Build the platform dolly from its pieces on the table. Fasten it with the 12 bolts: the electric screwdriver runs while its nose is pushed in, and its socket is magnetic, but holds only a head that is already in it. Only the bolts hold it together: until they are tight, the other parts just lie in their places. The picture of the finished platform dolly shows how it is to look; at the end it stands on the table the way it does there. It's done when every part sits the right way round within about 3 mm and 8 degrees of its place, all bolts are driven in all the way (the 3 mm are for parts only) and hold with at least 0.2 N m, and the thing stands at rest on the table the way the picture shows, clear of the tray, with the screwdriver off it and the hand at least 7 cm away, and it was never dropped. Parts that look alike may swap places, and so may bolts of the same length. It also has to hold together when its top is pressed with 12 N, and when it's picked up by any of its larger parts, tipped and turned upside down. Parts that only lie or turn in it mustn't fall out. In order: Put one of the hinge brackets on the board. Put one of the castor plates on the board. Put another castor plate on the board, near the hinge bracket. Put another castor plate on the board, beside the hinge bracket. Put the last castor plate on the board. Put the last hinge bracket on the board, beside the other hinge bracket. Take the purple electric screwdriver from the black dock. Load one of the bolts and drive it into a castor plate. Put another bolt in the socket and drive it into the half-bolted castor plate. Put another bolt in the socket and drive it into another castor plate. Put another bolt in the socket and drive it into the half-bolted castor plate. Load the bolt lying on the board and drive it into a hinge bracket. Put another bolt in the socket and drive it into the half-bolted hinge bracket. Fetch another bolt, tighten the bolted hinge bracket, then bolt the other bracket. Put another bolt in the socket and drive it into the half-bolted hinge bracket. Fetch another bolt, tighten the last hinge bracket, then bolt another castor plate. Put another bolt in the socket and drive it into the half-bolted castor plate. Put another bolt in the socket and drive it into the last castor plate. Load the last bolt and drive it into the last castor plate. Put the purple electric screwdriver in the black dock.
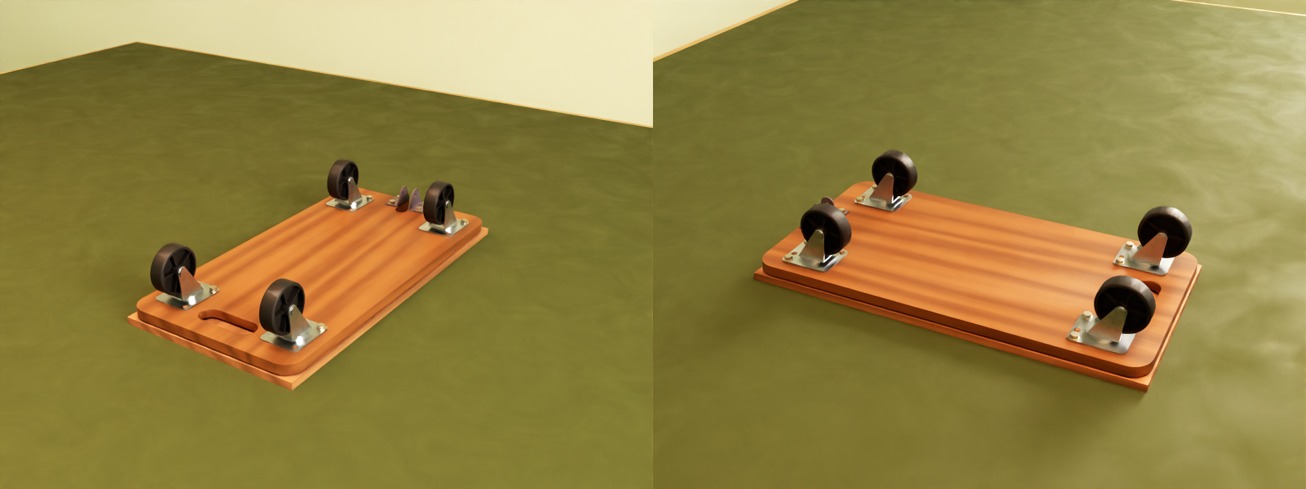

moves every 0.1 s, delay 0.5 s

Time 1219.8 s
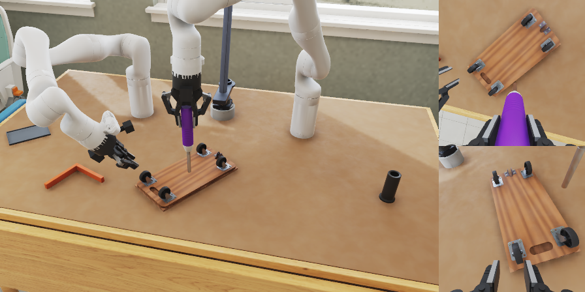C535 R434690497546581535543514411030e363616537 L482651490496600498600504505035e548560534

R466483524494516515500 L551494490500489500500
R466484524493516515500e512456549 L551495491500489500500
R470485522493514513500 L550495492500489500500
R475486519493513511500 L551494492500489499500
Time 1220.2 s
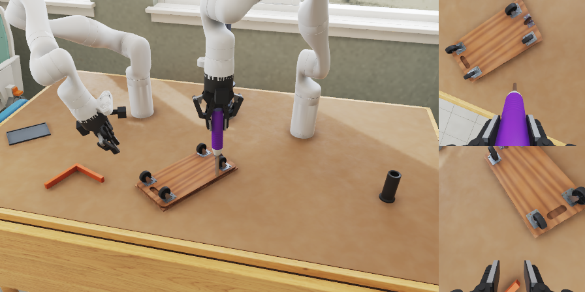C535 R418681509527594520515516402030e359588559 L506649483497600497597504523035e563554539

R481490514495510508500 L552495494500489499500
R488493509497506506500 L552495495500489499500
R494496504 L551495496500489500500
L551494498500489500500
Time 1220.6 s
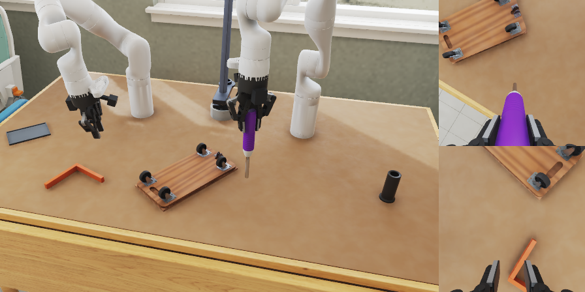C535 R406676518511599508492509401030e362573575 L525647480497600497593504537035e571550543

R500500500500500500500 L552495499500489500500
L551495499500489499500
R500500500 L552495500500488499500
L552495501500489499500
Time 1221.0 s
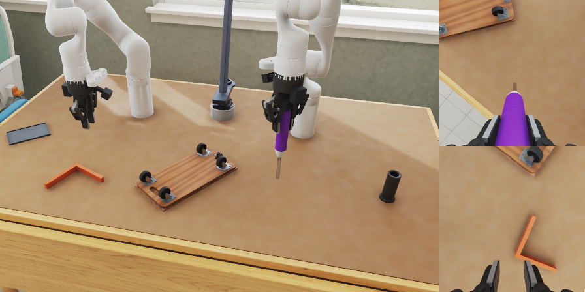C535 R399671523500600500479500402030e368562589 L547645477498600496586503551035e578548549

L553496503500489500500
L552495504500489500500
L552494505500489500500
L551494505500489500500
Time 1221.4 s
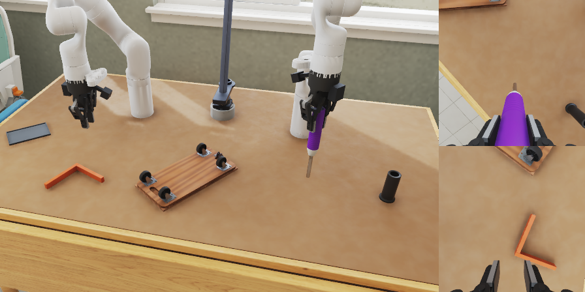C535 R399671523500600500479500402030e369561590 L568643476499600496576503565035e584546554

L551494507499489499500
L551496510499489499500
L550496513500490499500
L550496514500490500500
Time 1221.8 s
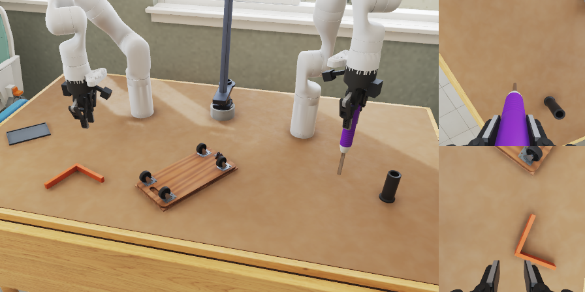C535 R398671523500600500479500402030e369561590 L591642478499600496565503576035e587545557

L545498513500491500500
L539502511500492500500
L527507508500494499500
L518511505500496499500
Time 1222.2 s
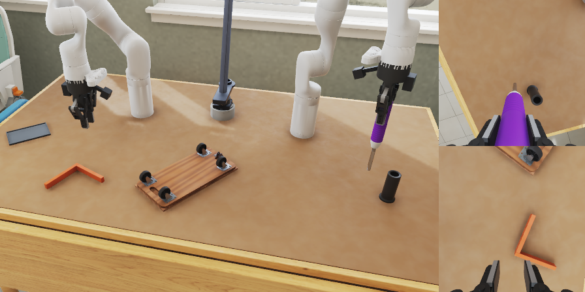C535 R399671523500600500479500402030e369561590 L613640481501600495552504586035e591545559

L507511502
L502509501
hold
L500501500
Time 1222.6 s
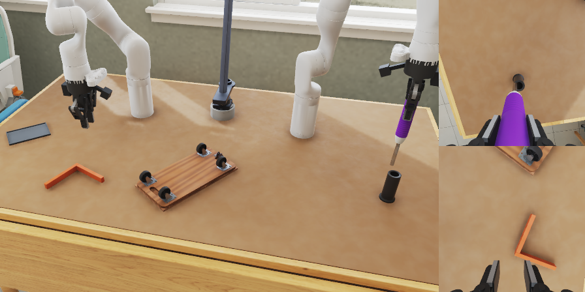C535 R399671523500600500479500402030e369561590 L631640487501600495540504591035e594545559

L500499500
hold
hold
hold
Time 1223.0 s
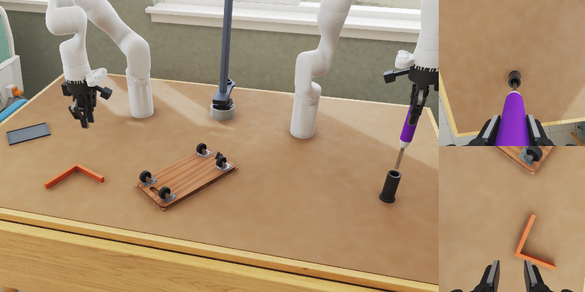C535 R399671523500600500479500402030e369561590 L634645488502600495538504592035e596546557

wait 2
L500501500
L500504500
L500511500
L499517500
L499523500e500502492
L500526500
L500528500
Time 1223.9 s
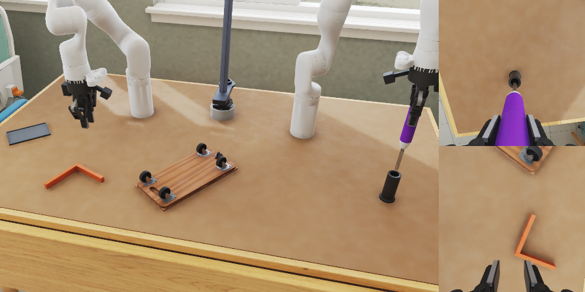C535 R399671523500600500479500402030e369561590 L634646488502600495538504592035e596546557

L500528500499500500500
L500527501
L500523501
L500517500
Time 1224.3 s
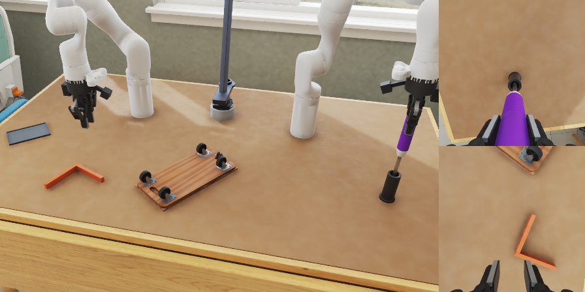C535 R399671523500600500479500402030e369561590 L634654487502600495538504592035e596546555

L500513500
L500508500
L500505500500500500528
L499503500
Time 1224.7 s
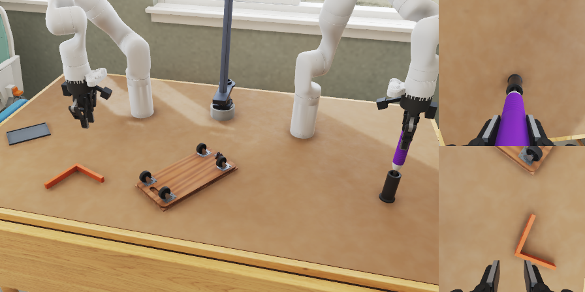C535 R399671523500600500479500402030e369561590 L634666488502600495538504592035e598548551

hold
hold
L500501500
hold
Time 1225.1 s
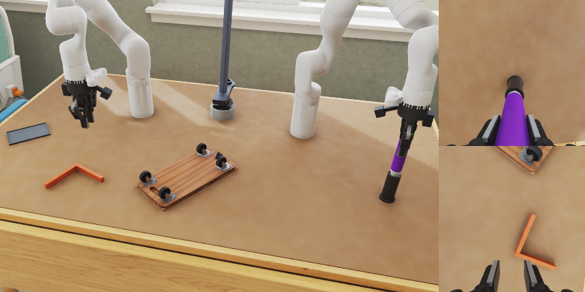C535 R399671523500600500479500402030e369561590 L634672488502600495538504592035e599549548

hold
hold
hold
hold
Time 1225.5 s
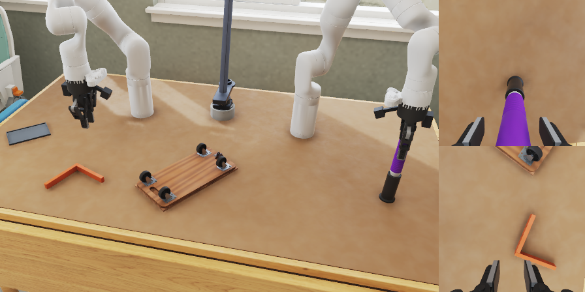C535 R399671523500600500479500402030e369561590 L633672487502600495538504592065e600549548

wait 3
L500498500
L500494500
L500486500
L500477500
L500468500
L500463500
L500462500
L501464499
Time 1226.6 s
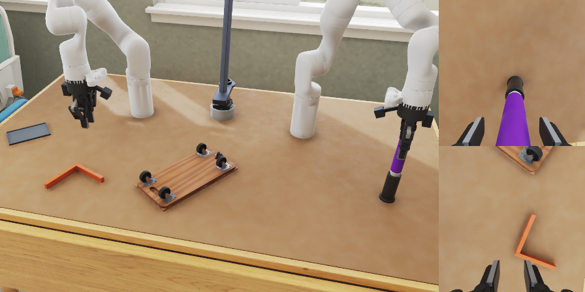C535 R399671523500600500479500402030e369561590 L634671487502600495538504592065e599549548

L501470499
L500480500
L500489500
L500495500
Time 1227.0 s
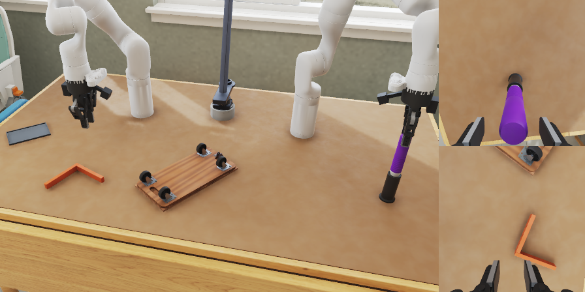C535 R399671523500600500479500402030e369561590 L633659488502600494538505592065e597547554

hold
hold
hold
hold
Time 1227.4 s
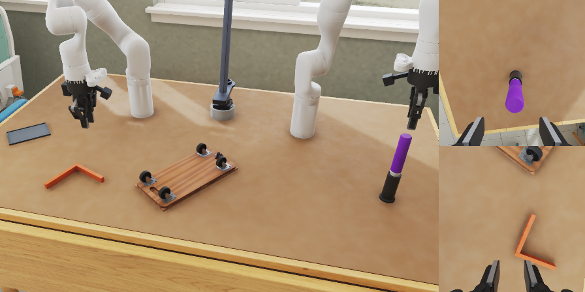C535 R399671523500600500479500402030e369561590 L634646488502600494538504592065e595546558

hold
hold
hold
hold
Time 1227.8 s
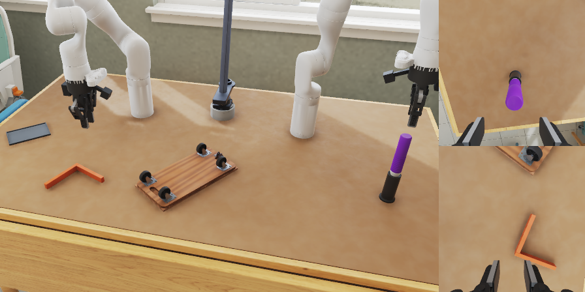C535 R399671523500600500479500402030e369561590 L634645488502600495538504592065e595546558

hold
hold
hold
hold
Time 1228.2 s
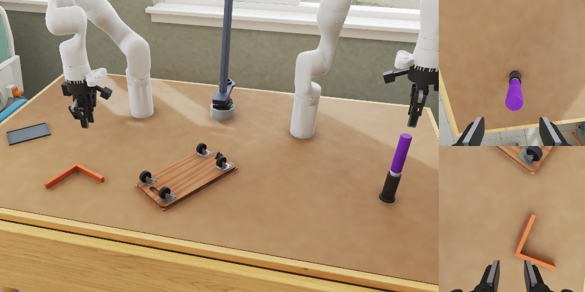C535 R399671523500600500479500402030e369561590 L634645488502600495538504592065e595546558

hold
hold
hold
hold
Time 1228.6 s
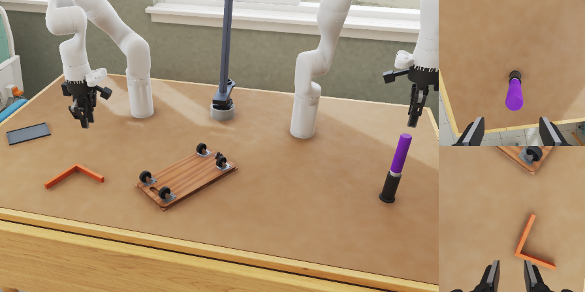C535 R399671523500600500479500402030e369561590 L634645488502600495538504592065e595546558

done
